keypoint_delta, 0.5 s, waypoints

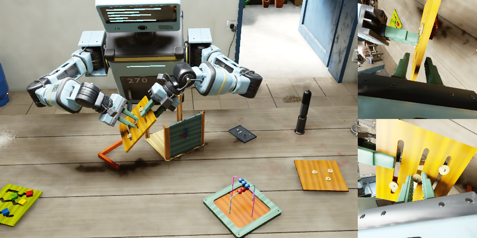R -189 798 1136, 69 70 20, -44 62 -65, 19. L -131 767 1126, -67 71 -20, 68 70 20, 34. Base. Camera 1049, -1 57 82, 100 2 0

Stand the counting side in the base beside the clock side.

R500500500491511488508488512 L496504498477477495523524508
